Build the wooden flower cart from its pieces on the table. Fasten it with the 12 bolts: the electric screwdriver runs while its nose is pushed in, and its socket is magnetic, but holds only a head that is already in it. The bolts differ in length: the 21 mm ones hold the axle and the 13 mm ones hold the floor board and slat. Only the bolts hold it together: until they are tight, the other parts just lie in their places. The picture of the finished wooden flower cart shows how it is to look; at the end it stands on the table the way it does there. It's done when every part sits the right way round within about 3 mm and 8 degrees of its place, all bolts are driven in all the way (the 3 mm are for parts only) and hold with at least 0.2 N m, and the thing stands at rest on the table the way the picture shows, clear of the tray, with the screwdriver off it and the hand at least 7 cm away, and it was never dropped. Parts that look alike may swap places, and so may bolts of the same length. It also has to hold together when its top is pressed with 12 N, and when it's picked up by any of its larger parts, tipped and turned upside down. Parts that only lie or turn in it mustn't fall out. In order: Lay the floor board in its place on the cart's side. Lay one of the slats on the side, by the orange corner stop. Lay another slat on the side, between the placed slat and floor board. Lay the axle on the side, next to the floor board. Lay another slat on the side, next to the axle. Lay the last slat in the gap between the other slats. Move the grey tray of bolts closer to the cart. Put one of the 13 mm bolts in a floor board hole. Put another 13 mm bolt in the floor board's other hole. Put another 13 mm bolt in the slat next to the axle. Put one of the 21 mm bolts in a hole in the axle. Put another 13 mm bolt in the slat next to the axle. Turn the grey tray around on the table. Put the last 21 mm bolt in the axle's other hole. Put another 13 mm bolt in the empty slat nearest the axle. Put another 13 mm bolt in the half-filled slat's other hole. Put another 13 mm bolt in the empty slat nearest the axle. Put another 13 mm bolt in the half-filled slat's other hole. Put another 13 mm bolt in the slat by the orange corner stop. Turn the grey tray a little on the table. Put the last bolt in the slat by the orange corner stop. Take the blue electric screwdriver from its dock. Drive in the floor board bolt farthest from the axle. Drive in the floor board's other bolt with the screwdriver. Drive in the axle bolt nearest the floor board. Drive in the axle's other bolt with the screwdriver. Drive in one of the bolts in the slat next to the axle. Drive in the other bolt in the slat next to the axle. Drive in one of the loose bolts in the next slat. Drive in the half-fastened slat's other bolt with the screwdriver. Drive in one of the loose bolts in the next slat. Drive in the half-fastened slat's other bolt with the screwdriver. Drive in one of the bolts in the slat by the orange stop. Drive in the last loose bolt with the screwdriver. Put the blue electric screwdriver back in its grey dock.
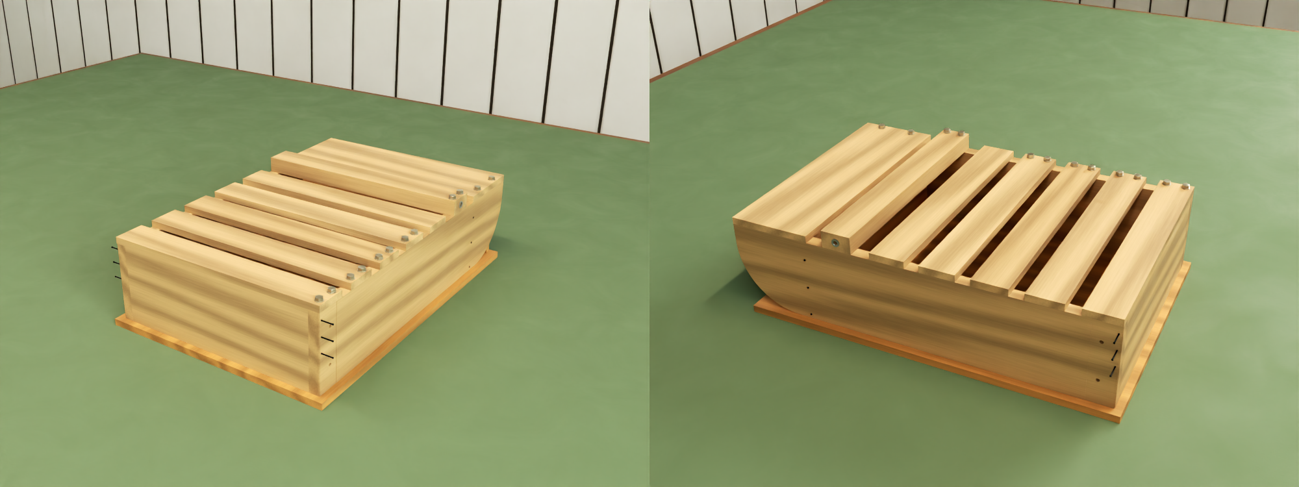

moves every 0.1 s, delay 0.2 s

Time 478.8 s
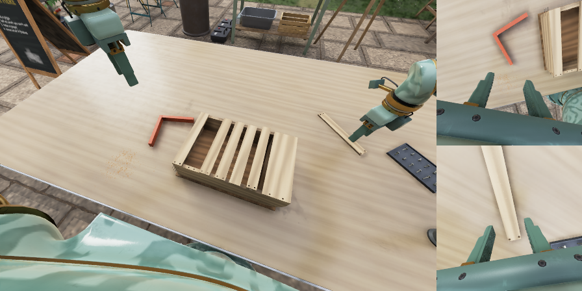C557 R616611328500600500592500540050e618536257 L446561335500600500567500425050e385516297 E518557

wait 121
R500501500
R500504500
R500508499
R500512499
R500514500
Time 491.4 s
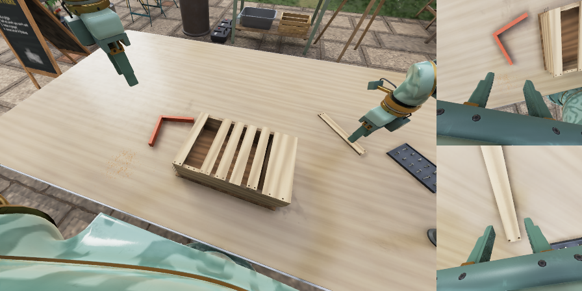C557 R616613328500600500592500540050e618537258 L447561335500600500567500425050e385516297 E518557

R500513501
R500509501
R500505500
hold
